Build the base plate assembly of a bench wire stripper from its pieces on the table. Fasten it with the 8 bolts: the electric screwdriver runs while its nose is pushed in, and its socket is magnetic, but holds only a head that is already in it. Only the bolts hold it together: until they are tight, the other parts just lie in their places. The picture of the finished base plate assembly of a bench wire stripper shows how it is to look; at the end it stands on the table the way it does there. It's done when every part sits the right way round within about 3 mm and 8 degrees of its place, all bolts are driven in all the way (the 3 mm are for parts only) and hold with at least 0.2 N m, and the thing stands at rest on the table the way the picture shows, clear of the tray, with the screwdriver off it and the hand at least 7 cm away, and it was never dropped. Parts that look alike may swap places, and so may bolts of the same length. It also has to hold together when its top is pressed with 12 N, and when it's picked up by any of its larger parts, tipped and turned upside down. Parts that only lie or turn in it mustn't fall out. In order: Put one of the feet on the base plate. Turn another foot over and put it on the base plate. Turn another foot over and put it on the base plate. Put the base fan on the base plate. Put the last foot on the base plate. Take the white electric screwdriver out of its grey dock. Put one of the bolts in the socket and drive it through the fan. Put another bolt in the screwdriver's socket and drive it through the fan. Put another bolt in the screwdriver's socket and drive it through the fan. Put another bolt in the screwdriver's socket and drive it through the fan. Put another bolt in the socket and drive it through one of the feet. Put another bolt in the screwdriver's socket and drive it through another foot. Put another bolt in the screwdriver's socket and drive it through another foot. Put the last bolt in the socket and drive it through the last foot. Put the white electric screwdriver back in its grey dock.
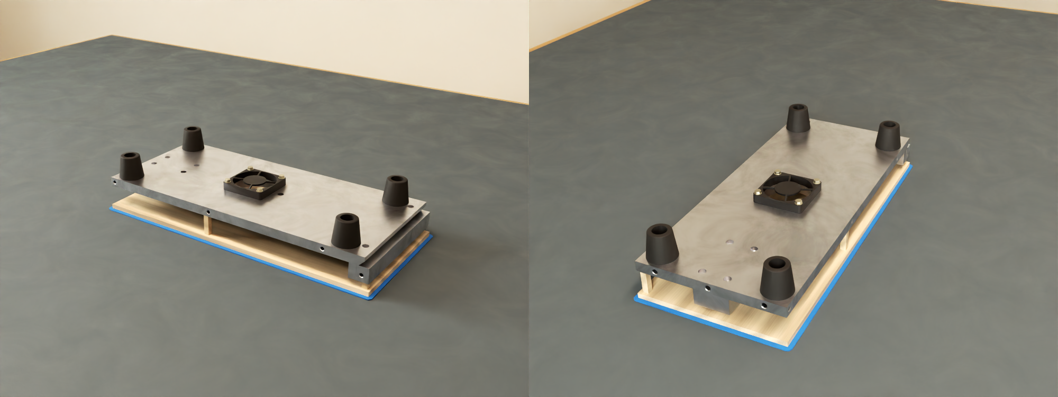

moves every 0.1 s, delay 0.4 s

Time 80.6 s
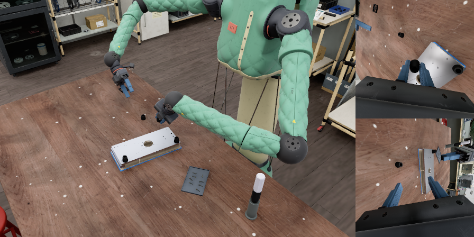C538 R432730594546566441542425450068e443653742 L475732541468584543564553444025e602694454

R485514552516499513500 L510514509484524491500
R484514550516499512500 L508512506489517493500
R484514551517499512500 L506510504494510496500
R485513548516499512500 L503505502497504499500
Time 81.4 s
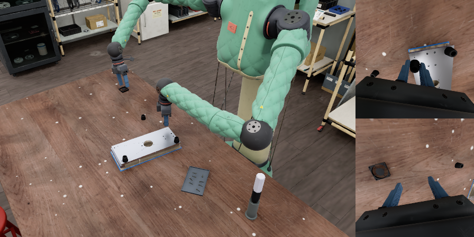C538 R417744638517596480562474426068e453641758 L483745550499600501506501400025e571682459

R498513509
R501509503 L501498500500500500500
R502504501
hold
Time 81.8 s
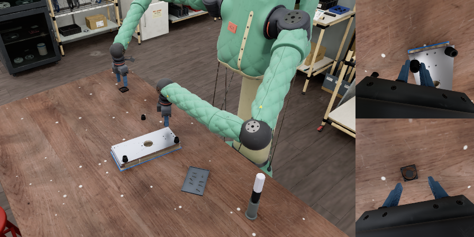C538 R410752655503600498565496424068e456640761 L483746550500600500504500400025e570682459

hold
hold
R501498499
hold
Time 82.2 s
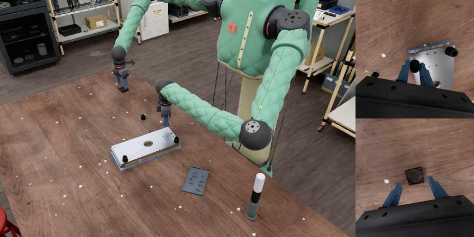C538 R410756658501600500565500424068e456641760 L483746550500600500504500400025e570682459

hold
hold
hold
hold
hold
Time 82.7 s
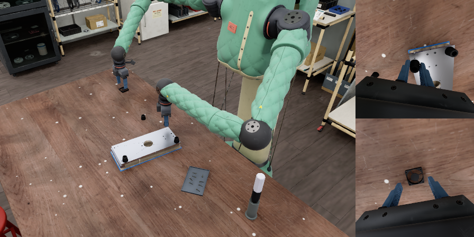C538 R410756658501600500565500424068e456641760 L483746550500600500504500400025e570682459

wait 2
L502501499
L502504499
L502508501
L502511502
L502513501
L501512499e497503503
Re495500495 L501509500
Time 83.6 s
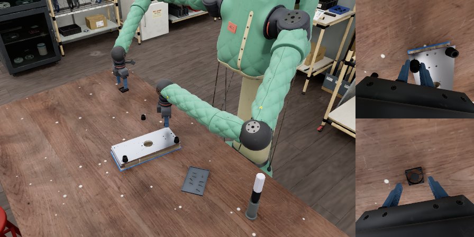C538 R410756658501600500565500424068e456641760 L483747550500600500504500400025e571683459

L501505501
L502504501
L502502500
L502501499
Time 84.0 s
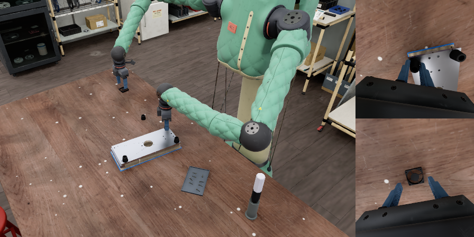C538 R410756658501600500565500424068e456641760 L483753550500600500504500400025e571685460

hold
hold
hold
hold
hold
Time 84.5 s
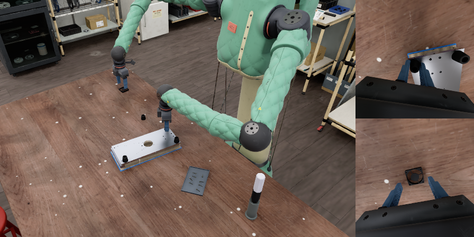C538 R410756658501600500565500424068e455640760 L483754550500600500504500400025e571685460

hold
L502501499500500500514
hold
hold
L501499500
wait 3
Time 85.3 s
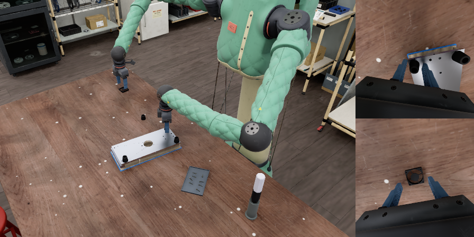C538 R410756658501600500565500424068e455640760 L483755550500600500504500400039e571686460

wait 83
R502501500 L501497500
R503504501 L501494500
R504510501500500499500 L501487500
R504515501 L502481500
R504515501 L501477500
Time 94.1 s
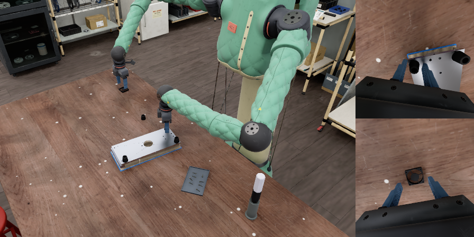C538 R410756658501600500565500424068e455640760 L483755550500600500504500400039e571686460

R503510502 L501477499
R502505501 L501481499
L501487500
L501493500
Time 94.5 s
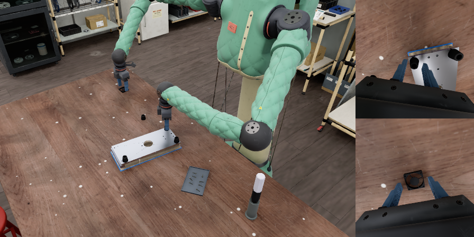C538 R411762658502600500565499424068e454642759 L483749550500600500504500400039e571684459

hold
L502499500
R501498500500500501495
hold
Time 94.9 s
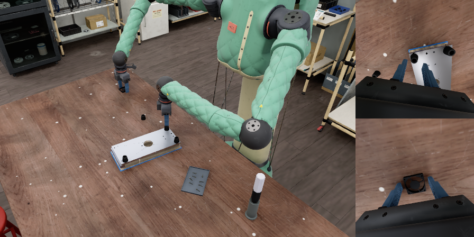C538 R411765659502600500565499424068e454643758 L483743550500600500504500400039e570681458

hold
R502498500500500500495
hold
R501499500500500500495
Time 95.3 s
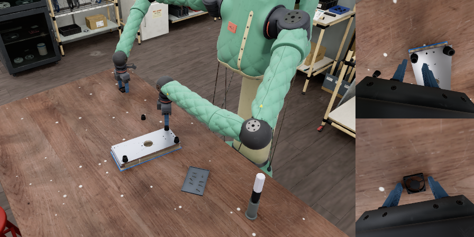C538 R411764658501600500565500424066e454643758 L483743550500600500504500400039e570681458

hold
R501498500500500500495
hold
R501499500500500500495
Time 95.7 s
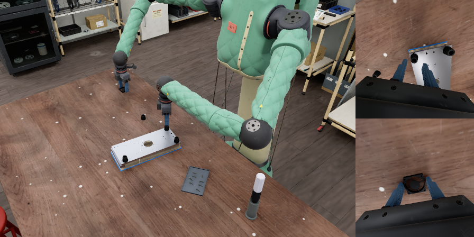C538 R411764658501600500565500424052e454643758 L483743550500600500504500400039e570681458

hold
hold
hold
hold
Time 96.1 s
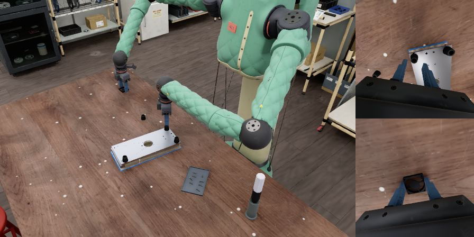C538 R411765659501600500565499424049e454643758 L483743550500600500504500400039e570681458

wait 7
R501497500 L502498498499500500540
R501493500 L504495495499500500540
R501486500 L507490489500501500540
R501477500 L511485479500503500540
R502470497 L514480469500504500539e520481483
R505468491500498500500 L517476463500505500500
R508472482500495500500 L518474459500506500500
R510479471500492500500 L518473458500507500500
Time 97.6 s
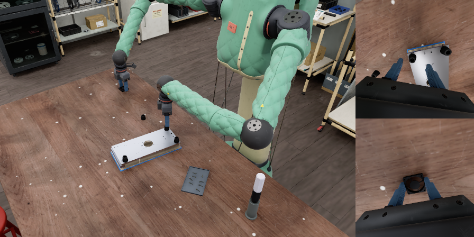C538 R411762658502600500565499424049e455642759 L484741548500600500504500400071e572679457

R513487461500489500500 L517472457500507499500
R516495453500487500500 L516473459500506499500
R517498448500485500500e472521464 L516473459500506500500e531476486
R519497447500485500500 L517474459500507500500
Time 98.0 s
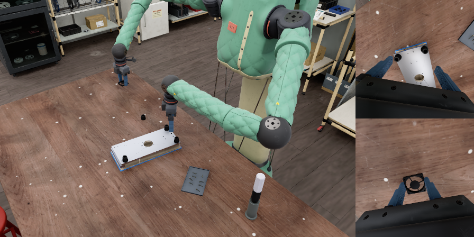C538 R413750655501600500568499426049e456639760 L491732533500600500496500400110e584670448

R520495449500486501500 L517473459500507500500
R521497451500486500500 L518472460500506500500
R520498452500486500500 L519471460499506500500
R519497453500486500500e478517456 L519474459499506500500
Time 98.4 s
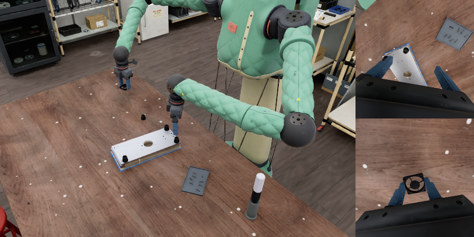C538 R419748635501600500580499441049e448646750 L497720515500600500486500401110e600660441

R519497452499486500500 L519476456500505500500
R520496451499486500500 L520480455500504500500e533484497
R522496449500485500500 L522484453500503500500
R520495450500485501500 L525489455
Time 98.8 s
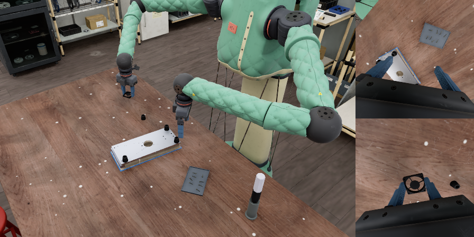C538 R427747614501600501591500459049e438654735 L505709498500600500477500403110e616651437

R520495449500485500500e484512445 L527493454
R520495451500486500500 L527495455
R520496452500486500500 L526496457
R519497451499485500500 L527497457
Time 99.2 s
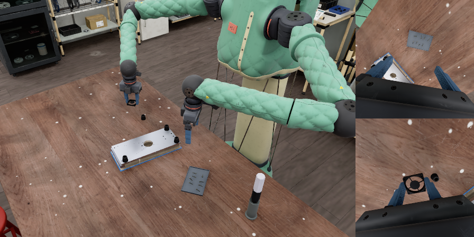C538 R435746593501600501598499479049e430660716 L513701478500600500470500405110e632644435

R517497451499486500500 L527496458e525493504
R519499451499486500500e495507442 L527495457
R519500453500486500500 L527493457
R518496452499485501500 L527492457
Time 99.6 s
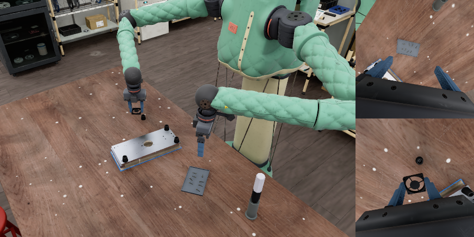C538 R443744571501600501600499501049e425665694 L524699459500600500470500405110e649641437

R518498452499485500500 L527494457
R516498452500486500500 L526493456
R513501458500488500500 L526495456
R512502466499490500500 L527496455
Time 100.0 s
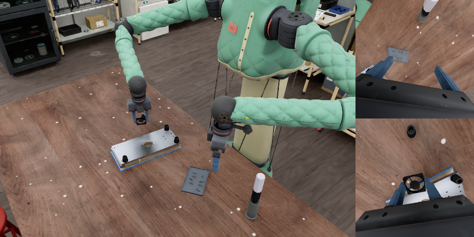C538 R451744550500600501598499522049e423667672 L535697440500600500470500405110e663637440

R508503479499493500500 L525496459
R505503490 L522495464
R502502498 L517496473
L512497482
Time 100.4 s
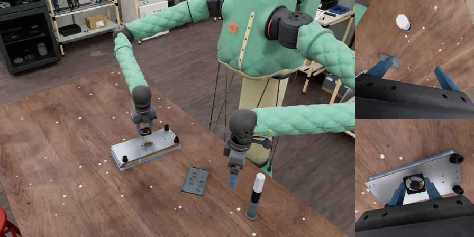C538 R458744529500600502591499542049e424670650 L547696420500600500470500405110e672635443

R500499501500499500500 L507497490
hold
hold
R500499501
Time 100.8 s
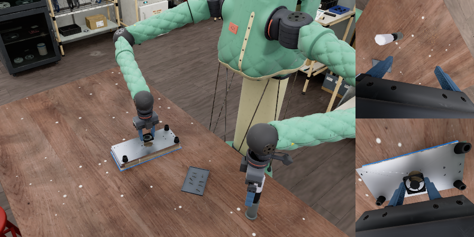C538 R461746523500600501588499547049e425671644 L556695404500600500470500405110e677635444

hold
hold
hold
hold
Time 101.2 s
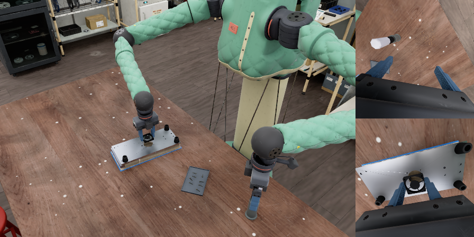C538 R461746523500600501588499548049e426671644 L558695401500600500470500405110e678635445

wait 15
R500499501
R501501501
R501505502
R502510502
R502512502
R502512502
R501510502
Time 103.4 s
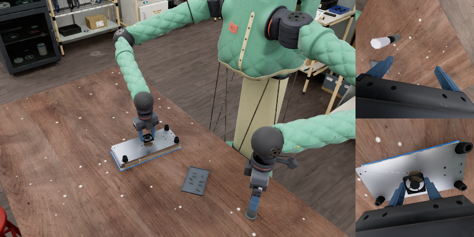C538 R461747523500600501588499548049e426671644 L558695401500600500470500405110e678635445

R501508502
R500505502
R500503501
R500501501
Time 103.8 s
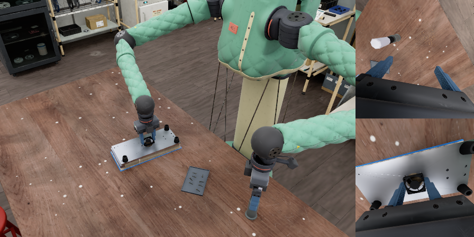C538 R461752523500600501588499548049e426674644 L558695401500600500470500405110e678635445

hold
R500500502
hold
hold
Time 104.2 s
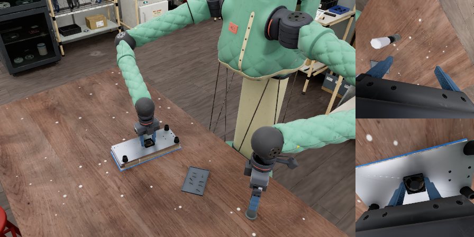C538 R461755523500600501588499548049e427675644 L558695401500600500470500405110e678635445

hold
hold
R500500502500500500514
hold
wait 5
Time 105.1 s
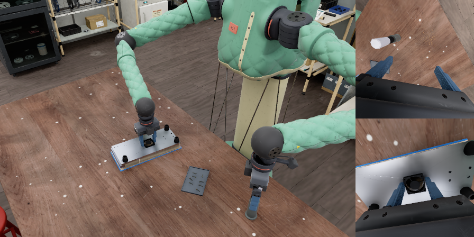C538 R461755523500600501588500548062e427675644 L558695401500600500470500405110e678635445

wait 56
R501497501
R501493501
R500484502
R499477504
R498476509
R497479517500500500495
R494486530
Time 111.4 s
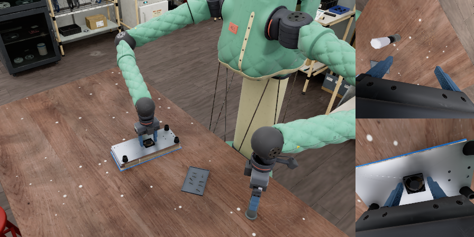C538 R461754523500600501588499548063e427675644 L558695401500600500470500405110e678635445

R490493542500500500495e494492534
R489501549
R490505553500500500495
R491506552
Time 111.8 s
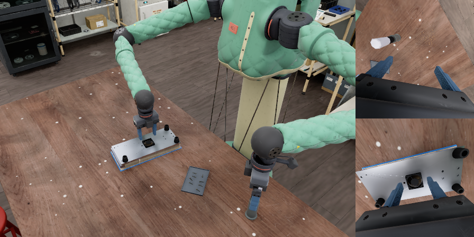C538 R461745527500600501588500548058e425670648 L558695401500600500470500405110e678635445

R490503551500500500496
R490504553
R490507553
R489508549e505492541
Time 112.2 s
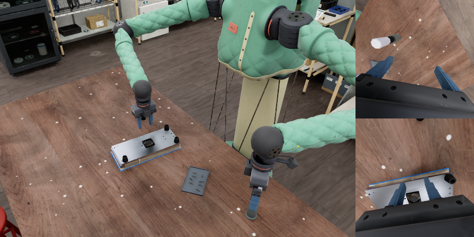C538 R456745546500600501588500548048e423667667 L558695401500600500470500405110e678634445

R490508543501500499500
R492509533
R496511523
R499511514
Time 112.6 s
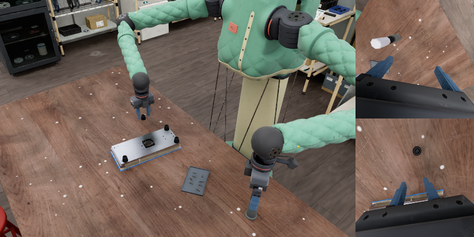C538 R452747568499600500588500548044e424665690 L558695401500600500470500405110e678635445

R500508506
R501504502
hold
hold
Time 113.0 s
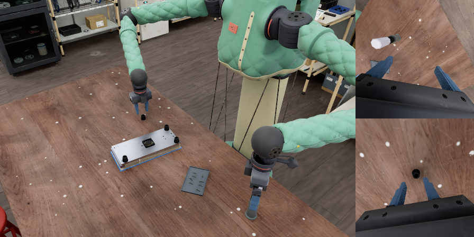C538 R448752583500600501588499548044e427663703 L558695401500600500470500405110e678635445

R500499501
hold
hold
hold
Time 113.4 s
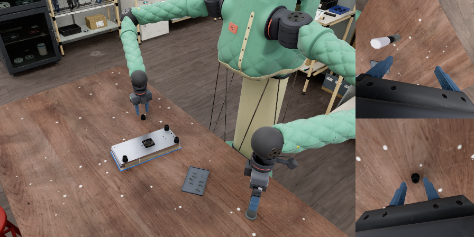C538 R449754584500600501588499548044e427664704 L558695401500600500470500405110e678635445

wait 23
R501500501
R501502501
R502506501499500501500
R503511501
R503514501
R502515501
R500513501
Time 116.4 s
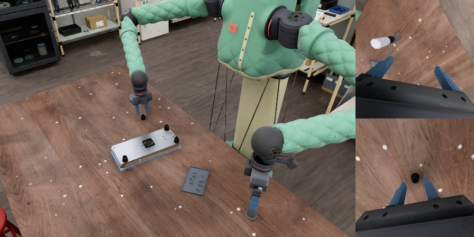C538 R449755584500600501588499548044e427664704 L558695401500600500470500405110e678635445

R499510501
R499505501
hold
hold
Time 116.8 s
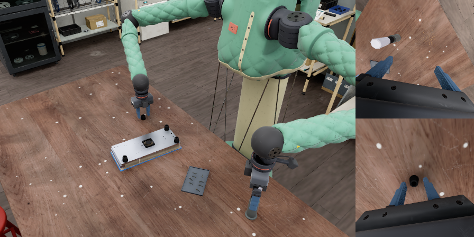C538 R450761584499600501588500548044e428667703 L558695401500600500470500405110e678635445

R501499502500500500495
hold
R500499501
R500499501500500500495
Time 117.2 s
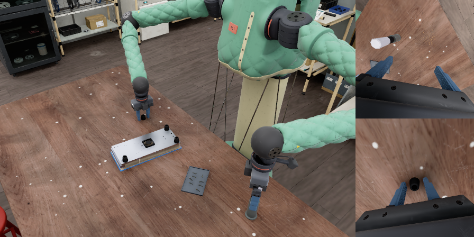C538 R449764584499600501588500548044e428668702 L558695401500600500470500405110e678635445

hold
R500499501500500500495
hold
R500499501500500500495
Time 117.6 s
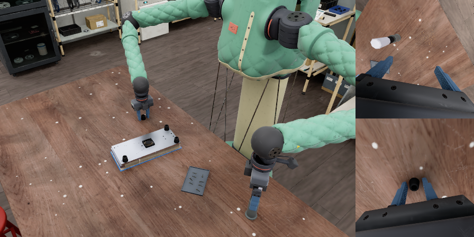C538 R449764584499600501588500548034e428668702 L558695401500600500470500405110e678635445

hold
R500499501500500500495
hold
R500499501499500500495
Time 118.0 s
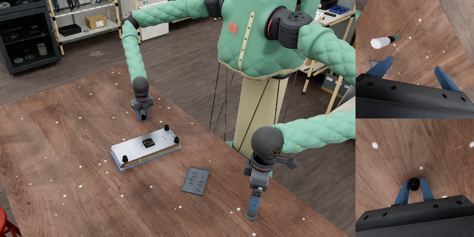C538 R449764584499600501588500548026e428669702 L558695401500600500470500405110e678635445

hold
hold
hold
hold
hold
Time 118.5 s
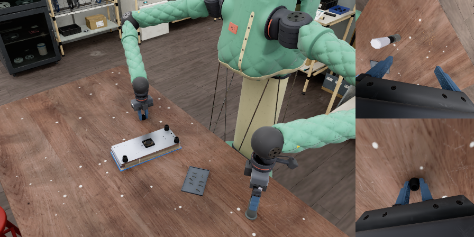C538 R449764584500600501588500548025e428669702 L558695401500600500470500405110e678635445

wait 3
R501497501
R501493501501499500500
R500486501
R500477501e496490497
R500471498500500499500
R498468493
R495471484
